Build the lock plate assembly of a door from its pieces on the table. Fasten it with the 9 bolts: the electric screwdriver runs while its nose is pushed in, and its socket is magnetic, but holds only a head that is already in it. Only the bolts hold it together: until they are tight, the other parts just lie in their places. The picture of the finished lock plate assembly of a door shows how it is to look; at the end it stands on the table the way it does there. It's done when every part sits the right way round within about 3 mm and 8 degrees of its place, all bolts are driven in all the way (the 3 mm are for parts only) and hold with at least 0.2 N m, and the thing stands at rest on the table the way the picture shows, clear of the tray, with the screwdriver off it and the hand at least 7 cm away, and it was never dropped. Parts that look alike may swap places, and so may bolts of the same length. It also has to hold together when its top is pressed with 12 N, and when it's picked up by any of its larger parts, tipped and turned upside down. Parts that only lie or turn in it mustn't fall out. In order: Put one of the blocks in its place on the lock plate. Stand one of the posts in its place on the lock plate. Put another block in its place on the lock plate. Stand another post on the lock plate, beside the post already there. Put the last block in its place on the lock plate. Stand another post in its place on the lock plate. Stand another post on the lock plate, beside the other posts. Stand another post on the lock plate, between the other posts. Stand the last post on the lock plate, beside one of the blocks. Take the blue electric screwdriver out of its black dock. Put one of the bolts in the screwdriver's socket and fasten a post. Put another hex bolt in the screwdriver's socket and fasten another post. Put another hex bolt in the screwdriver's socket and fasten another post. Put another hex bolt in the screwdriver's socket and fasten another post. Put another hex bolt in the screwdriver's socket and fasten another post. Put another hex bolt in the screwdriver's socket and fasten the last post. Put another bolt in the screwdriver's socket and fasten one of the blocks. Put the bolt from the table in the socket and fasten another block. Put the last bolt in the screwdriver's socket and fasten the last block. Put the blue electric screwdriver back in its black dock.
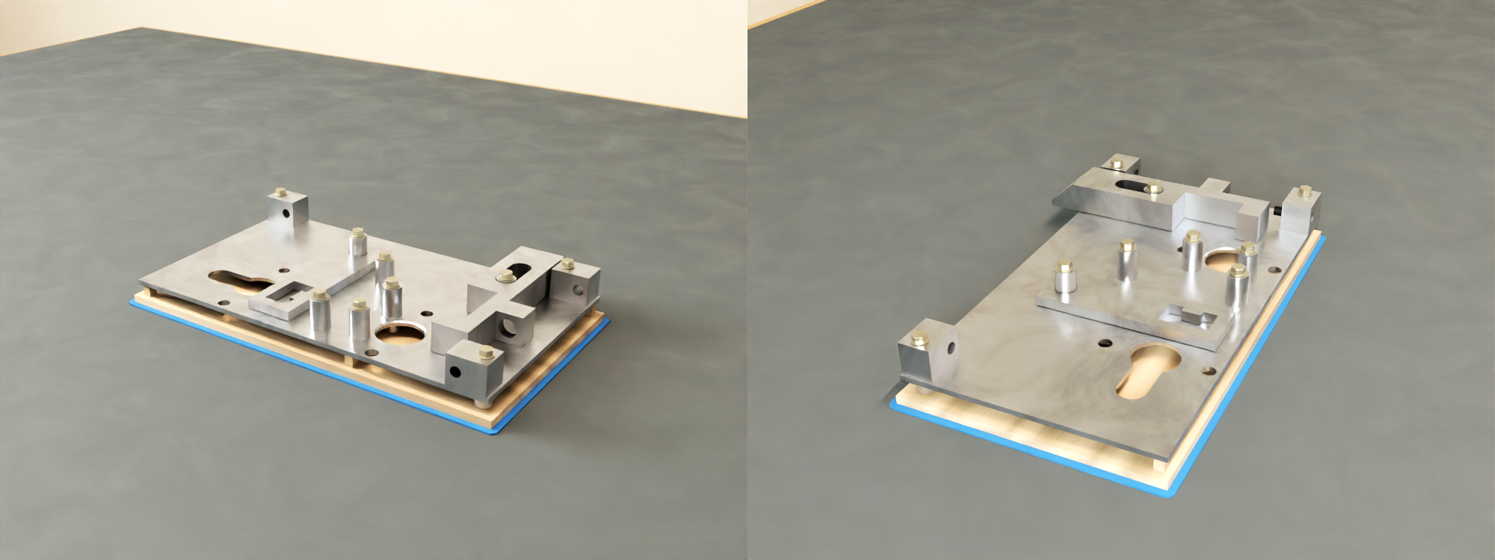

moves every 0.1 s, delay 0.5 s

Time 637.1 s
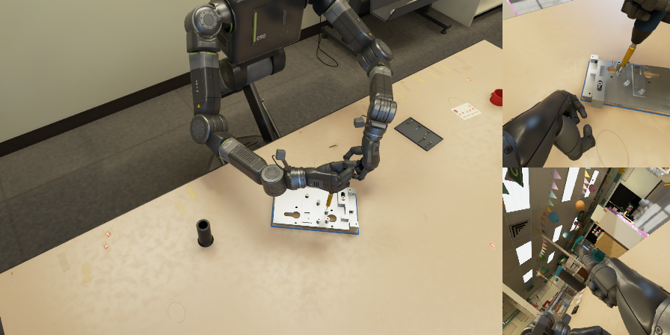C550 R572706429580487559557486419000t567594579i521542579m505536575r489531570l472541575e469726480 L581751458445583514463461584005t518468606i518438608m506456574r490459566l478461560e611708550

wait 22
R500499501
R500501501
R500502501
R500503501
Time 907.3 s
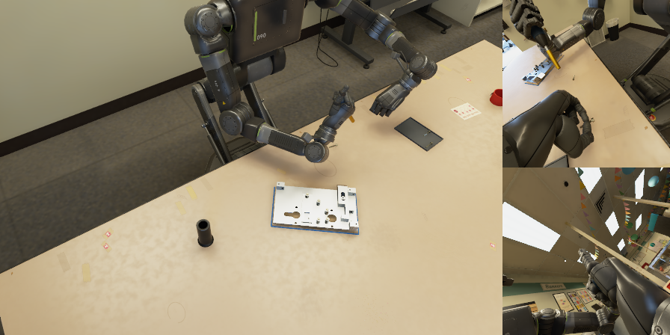C550 R570699500492453588581445479000t567594579i522536573m505531569r489527564l472539574e489737503 L618752528484596522576498565000t518462607i519448608m506457569r490459561l479460555e626712604

L489497491506485509500
L489497491506486510500
L490497491506486510500
L491498492505485510500
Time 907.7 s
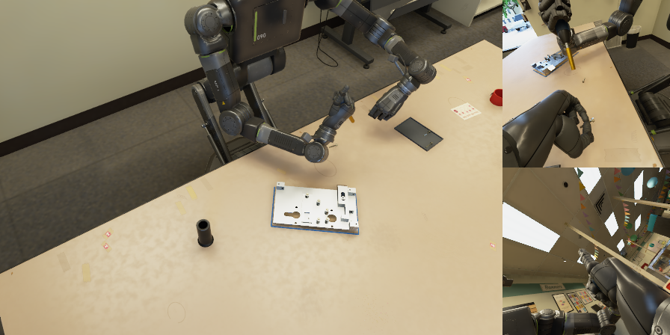C550 R570699500492453588581446478000t567594579i522536573m505531569r489527564l472539574e489737503 L614751524471591528563497577000t518462607i519448608m506457569r490459561l479460555e625714601

L491499493504485511500
L492499493504485511500
L492498493504485511500
L492498494503486511500
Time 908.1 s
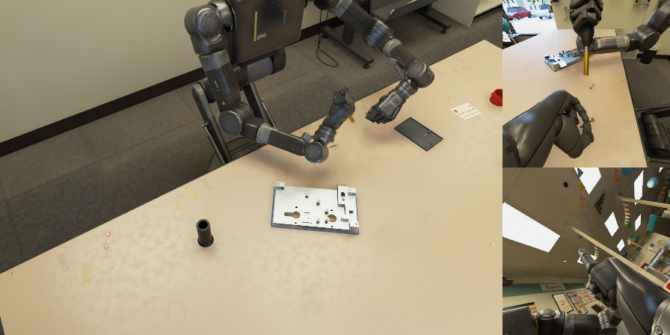C550 R570699500492453588581446479000t567594579i522536573m505531569r489527564l472539574e489738503 L608750519450582529544496590000t518462607i519448608m506457569r490459561l479460555e623717600

L491498494502486511500
L492499494501485511500
L493499494501485511500
L493499494501485512500
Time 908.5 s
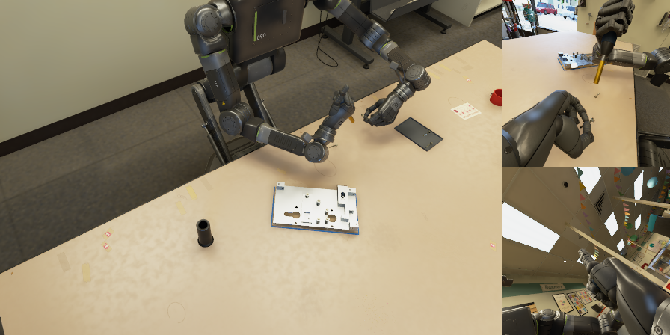C550 R570699500492453588581446479000t567594579i522536573m505531569r489527564l472539574e489738503 L605749516434572522526495596000t518462607i519448608m506457569r490459561l479460555e621719602

L492498494500485512500
L492499495499485511500
L492499495499485511500e488507516
L492499495498485511500
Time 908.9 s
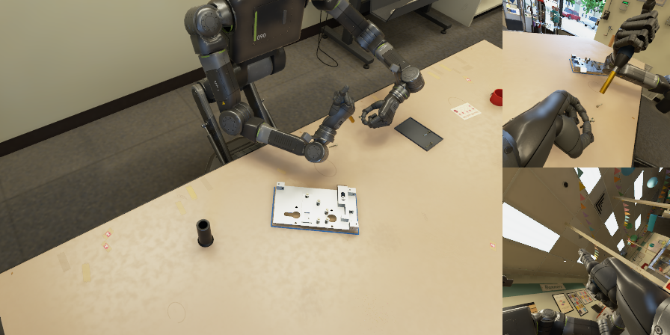C550 R570699500492453588581446479000t567594579i522536573m505531569r489527564l472539574e489737503 L601748512419558507504494600000t518462607i519448608m506457569r490459561l479460555e617723607

L493498496497486511500
L493499496497486511500
L494499496497486510500
L495499497497487509500
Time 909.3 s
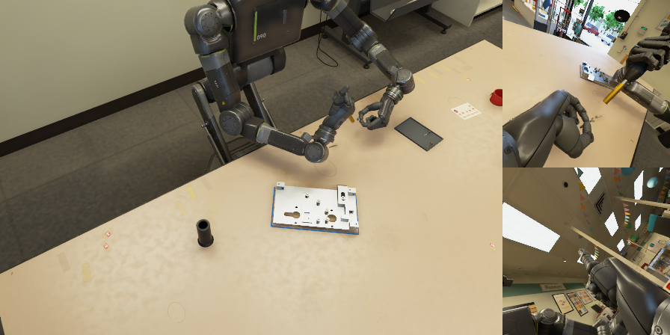C550 R570699500492453588581446479000t567594579i522536573m505531569r489527564l472539574e489737503 L598748509411543488483493598000t518462607i519448608m506457569r490459561l479460555e612727613

L495498497497490507500
L493495496498494504500
L491493494
L493494496
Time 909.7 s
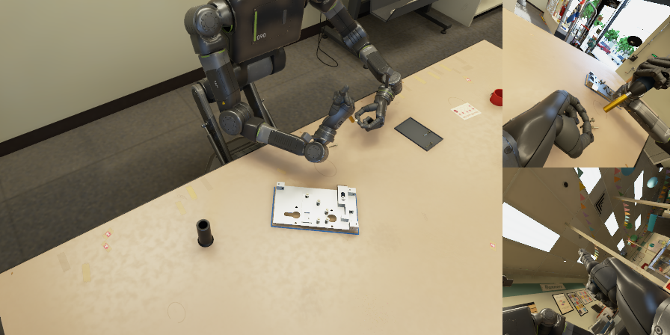C550 R570699500492453588581446479000t567594579i522536573m505531569r489527564l472539574e489737503 L595747506410528468464492593000t518462607i519448608m506457569r490459561l479460555e604731619

hold
L499499500
hold
hold
